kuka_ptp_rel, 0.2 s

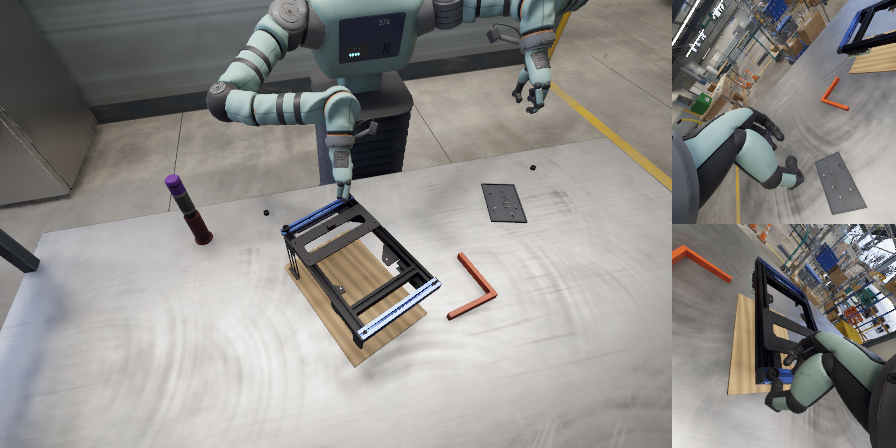R joints 68 54 -55 112 77 -111 117, 547 -174 149, 0 0 -100, 97 -26 0, 14, tips 14 21 91, 14 58 91, 6 36 62. L joints 88 81 -57 118 102 -93 88, 520 242 302, 0 0 -100, -100 0 0, 16, tips 14 -19 91, 14 -59 92, 6 -37 62. Torso joints 209. Base. Camera 1114 -291 744, -63 10 -77, 20 98 -4

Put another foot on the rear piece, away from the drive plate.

R: PTP_REL {A1 -0.23, A2 2.18, A3 1.00, A4 1.30, A5 1.22, A6 0.28, A7 -0.78}
R: GRIP(16.1)
R: SET_thumb({thumb_x -0.1, thumb_y -1.9, thumb_z 0.0})
